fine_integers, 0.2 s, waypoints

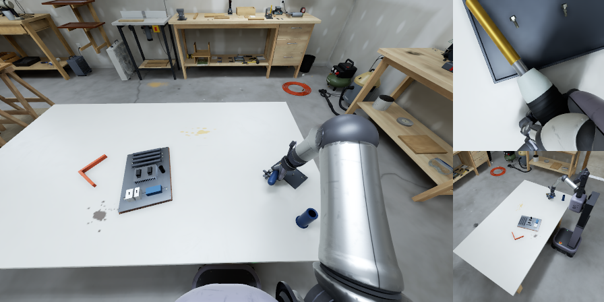R 527 -185 798, 37 78 -51, -39 -37 -84, 0, tips 14 54 98, 17 61 105, 4 33 102, -11 49 102. Base. Head 0 50. Camera 128 -1 1411, 65 0 -76, 0 -100 0
52705,-18459,79766,-20003,6656,-1475,0,1386,5433,9830,1668,6073,10461,408,3265,10159,-1065,4858,10206,0,0,0,-11,8655

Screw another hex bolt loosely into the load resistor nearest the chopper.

53078,-18479,80285,-18258,6527,-2339,0,1668,7095,8752,1711,5563,10381,518,2619,9780,-1067,4913,10207,8,-11,-1,-4,8655
